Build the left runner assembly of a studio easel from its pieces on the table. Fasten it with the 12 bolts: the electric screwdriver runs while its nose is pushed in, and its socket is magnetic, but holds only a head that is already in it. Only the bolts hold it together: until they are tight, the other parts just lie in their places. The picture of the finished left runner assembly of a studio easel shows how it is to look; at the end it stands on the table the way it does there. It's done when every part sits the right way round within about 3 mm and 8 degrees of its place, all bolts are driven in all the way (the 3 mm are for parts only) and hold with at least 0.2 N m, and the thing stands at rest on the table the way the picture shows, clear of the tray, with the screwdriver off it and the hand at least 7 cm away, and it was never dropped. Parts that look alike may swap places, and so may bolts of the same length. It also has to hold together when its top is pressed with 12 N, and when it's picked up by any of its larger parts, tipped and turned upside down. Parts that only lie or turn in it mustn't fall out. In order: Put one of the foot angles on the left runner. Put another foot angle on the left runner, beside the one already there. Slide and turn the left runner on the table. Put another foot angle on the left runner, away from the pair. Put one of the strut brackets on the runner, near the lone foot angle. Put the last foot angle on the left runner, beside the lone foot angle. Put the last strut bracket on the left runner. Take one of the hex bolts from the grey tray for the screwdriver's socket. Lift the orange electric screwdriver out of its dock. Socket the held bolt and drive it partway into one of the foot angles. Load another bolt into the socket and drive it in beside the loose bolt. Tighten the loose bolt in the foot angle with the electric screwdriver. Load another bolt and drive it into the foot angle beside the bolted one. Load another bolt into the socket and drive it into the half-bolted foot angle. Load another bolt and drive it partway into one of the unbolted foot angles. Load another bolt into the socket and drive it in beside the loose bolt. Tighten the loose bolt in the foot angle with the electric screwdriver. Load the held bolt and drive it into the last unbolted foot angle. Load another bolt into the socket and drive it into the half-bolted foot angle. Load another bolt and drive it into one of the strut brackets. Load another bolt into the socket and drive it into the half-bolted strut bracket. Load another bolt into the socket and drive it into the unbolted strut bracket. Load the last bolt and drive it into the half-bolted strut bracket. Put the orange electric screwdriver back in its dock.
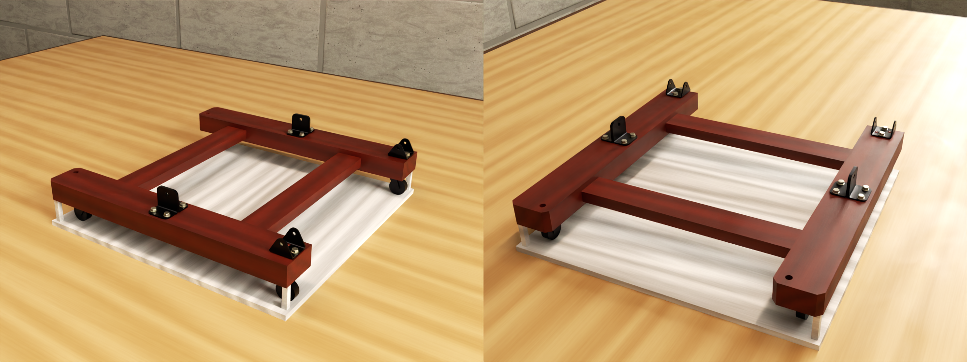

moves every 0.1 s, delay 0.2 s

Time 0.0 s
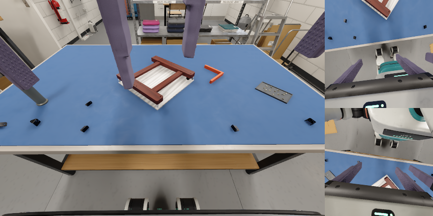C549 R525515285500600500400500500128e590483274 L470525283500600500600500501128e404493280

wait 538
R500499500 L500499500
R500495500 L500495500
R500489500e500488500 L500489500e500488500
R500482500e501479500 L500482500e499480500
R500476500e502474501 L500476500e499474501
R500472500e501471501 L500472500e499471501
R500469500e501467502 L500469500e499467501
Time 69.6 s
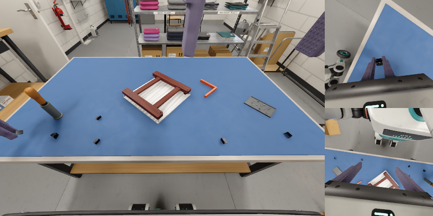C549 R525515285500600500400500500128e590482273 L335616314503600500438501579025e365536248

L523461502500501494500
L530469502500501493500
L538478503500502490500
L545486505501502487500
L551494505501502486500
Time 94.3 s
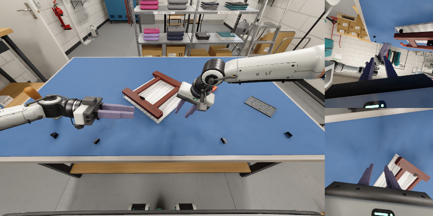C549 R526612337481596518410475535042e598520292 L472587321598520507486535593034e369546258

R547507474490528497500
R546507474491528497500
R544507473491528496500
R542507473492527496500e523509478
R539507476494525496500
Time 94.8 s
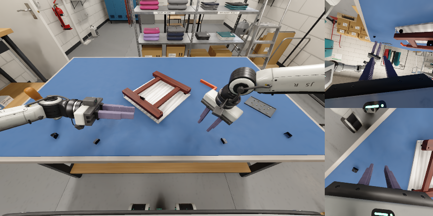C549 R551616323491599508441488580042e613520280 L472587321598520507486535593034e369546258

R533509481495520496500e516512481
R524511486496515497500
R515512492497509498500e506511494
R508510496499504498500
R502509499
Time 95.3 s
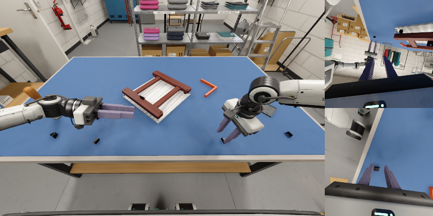C549 R568620312498600500475499597042e624525269 L472586321598520507486535593034e369546258

R499506500
hold
hold
hold
hold
hold
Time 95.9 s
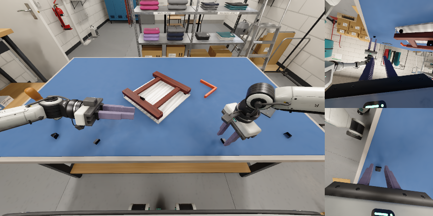C549 R569624311500600500477500597042e624528269 L472588321598520507486535593034e370546258

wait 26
R500501500
R501504500
R501507500
R501512500
R500515500
R500512500
R500507500
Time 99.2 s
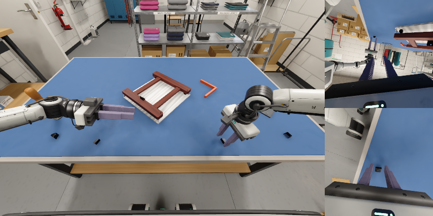C549 R569627311500600500477500597042e624529270 L472588321598520507486535593034e369546258

R500504500
hold
hold
R500499500500500500460
R500499500500500500460
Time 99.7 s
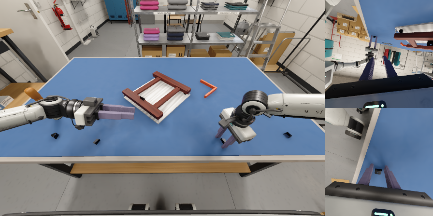C549 R569631311500600500477500597042e623531271 L472588321598520507486535593034e369546258

R500500500500500500460
hold
hold
R500500500500500500474
R500500500
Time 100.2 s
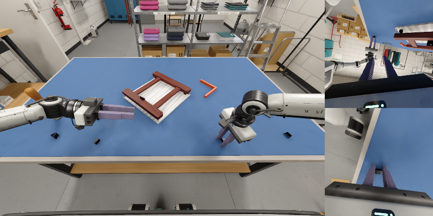C549 R569631311500600500477500597025e623531271 L472588321598520507486535593034e369546258

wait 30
R500499500
R500496500
R500492500500501500500
R498489501500504501500
R496487502500508501500
R493487502499514502500
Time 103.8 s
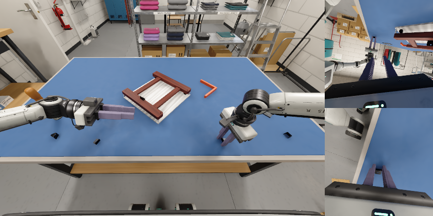C549 R570629311500600500477500597025e624530270 L472588321598520507486535593034e369546258

R489488503499520503500
R487489504499525504500
R486491505499528504500e496495504
R485493505498529504500
R484493505498529504500
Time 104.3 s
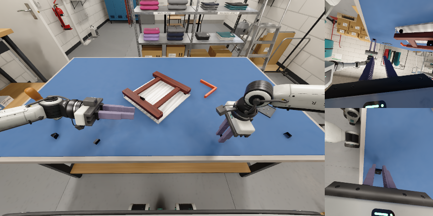C549 R565623313495600499508501600025e623529270 L472588321598520507486535593034e370546258

R485493505497530504500
R485493505497530505500
R485492505497529505500
R485493506496529504500
R484493506495529504500e494495507
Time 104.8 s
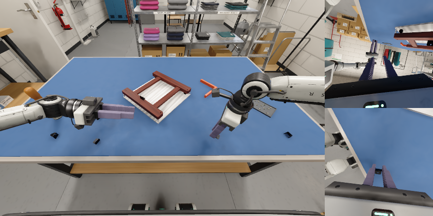C549 R556618316487599499560508580025e621527273 L472587321598520507486535593034e369546258

R484493505495529504500
R485493505495529504500
R485493505495529504500 L501500500499500500480
R485492505494529504500 L504501501496499500500
R485492505493529504500 L507501502492498501500
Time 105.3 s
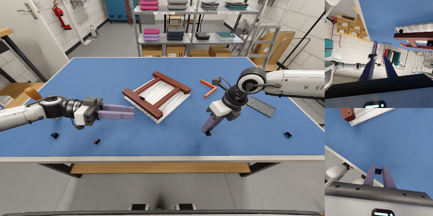C549 R548614319479598500592519535025e619526276 L472587321598520507486535593034e369546258

R484492505492529505500e494495505 L512502503487498502500
R485492506492529505500 L517503504482497503500
R485492506492528504500 L522503505477495504500
R485492506492528504500 L525503506474494505500
R485492505491528504500 L526504506473493506500
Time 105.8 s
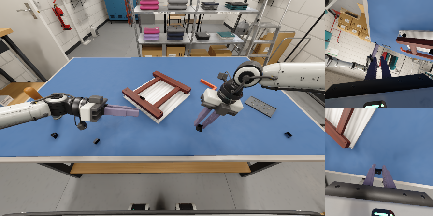C549 R539609322471596500594528479025e616523278 L477588323597524506482552584014e371545262

R485493505490528504500 L526504506473492506500e516482525
R485493505490528504500 L526504505473492505500
R485493505490528504500 L526504505474491505500
R485492505489528504500 L526505505475491506500
R485492505489527505500 L525504505476491506500
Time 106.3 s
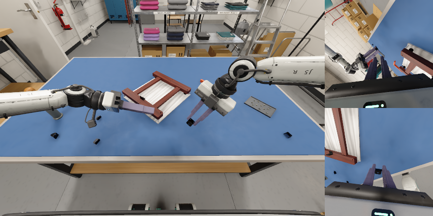C549 R531606325465593501566526430025e613522281 L492590326593535503467583545014e379538275

R485492505488527505500 L524505505480492505500
R486493504488525504500 L522506504486494503500
R487493504490522503500 L518506502491496502500
R490495504492518503500e494493503 L514505501495498501500
R494497502494512502500 L510503500
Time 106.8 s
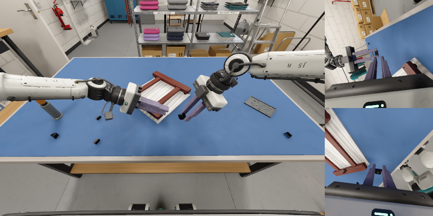C549 R523601328457590500521510403025e610521284 L505593329590545501455589504014e392530287

R496498501497507501500 L505503500
R498499500
hold
hold
hold
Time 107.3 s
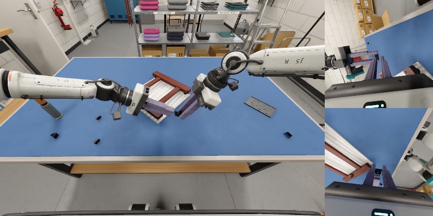C549 R520600329455589501500501400025e608518285 L510595329589545500455589499014e396530290

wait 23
L501500500
L502500500
L504501500
L506503500
L509504499
L510505499
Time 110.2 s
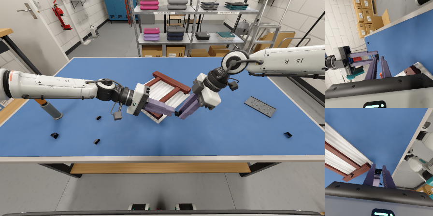C549 R520600329455589501500501400025e608518285 L511595329589545500455589500014e396531290

L509505499
L506503500500499500500
L504502501
L502501500
hold
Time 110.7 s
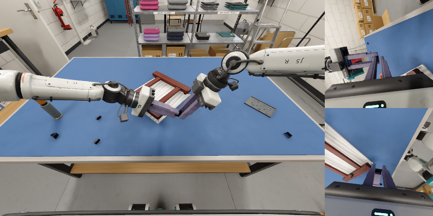C549 R520600329455589501500501400025e608518285 L515597329589545501455589499014e399532292

L500500500500500500486
hold
hold
hold
hold
hold
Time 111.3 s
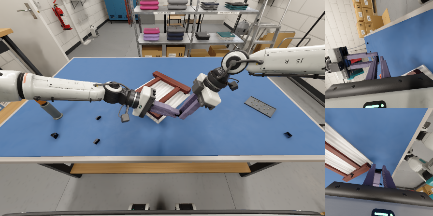C549 R520600329455589501500501400025e608518285 L516598329589545501455589499002e400533292

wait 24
R500500500500500500514
R500500500500500500509
hold
hold
hold
hold
hold
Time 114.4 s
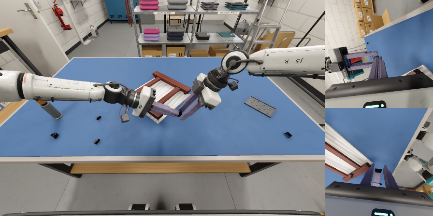C549 R520600329455589501501501400034e608518285 L516598329589545501455589499001e400533292

R502497500
R504494500
R508489497
R513486494
R516486490 L498500501502501501500
R518489486 L495500503505503503500
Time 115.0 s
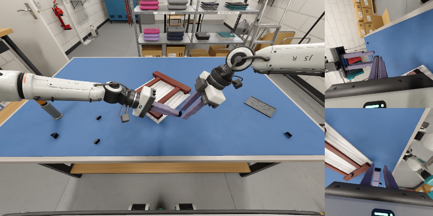C549 R522596328455589501501501400034e610517283 L516598329589545501455589499001e400533292

R516494487 L492501506510506506500e505485502
R512498489 L489503509514509508500
R506500493 L484503512518512510500
L481504513521515512500
L480503515522517513500
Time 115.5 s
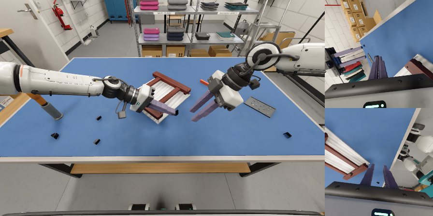C549 R530593322455589501500502400034e617517275 L511599332584554500447583520001e401528293

L479503515521518514500
L479503515520519514500
L480503515519520513500
L480503515518521513500e513486502
L479503515517521513500
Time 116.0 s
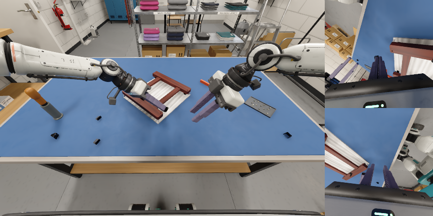C549 R530593321455589501501501400034e618517274 L500600340569573500446551567001e405519293

L479502515516522514500e508498502
L478502514515523514500
L478502514513524513500
L479501515512525513500
L478503515511526513500
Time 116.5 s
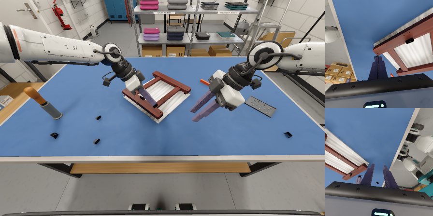C549 R530592321455589501501501400034e618517274 L489601347548588499473515595001e411515295

L478502515510526513500
L478502515508526513500
L478502515507526514500e520499506
L478502515506527513500
L479501514505527513500
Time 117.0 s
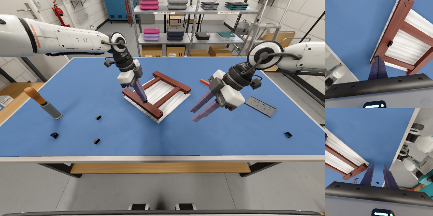C549 R530592321455589501501501400034e618517274 L477602355524597498521496598001e418515297

R500500500 L481504512503524512500
L485506511502520510500e513513505
L489510509501514507500
L494513507501509504500
L498514504501504502500
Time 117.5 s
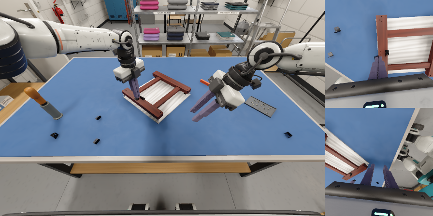C549 R530592321455589501501501400034e618516274 L466604362503600499562499578001e427518300

L501514502500501501500
L501511501
L501507500
hold
L500501500
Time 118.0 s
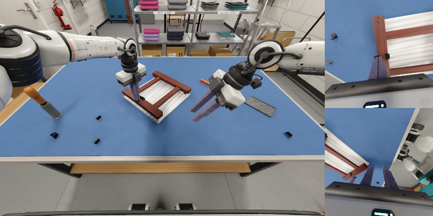C549 R530592321455589501501501400034e618517274 L466611364500600499566501575001e430524302

hold
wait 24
L501500501
L502501502
L503503502
L503504503
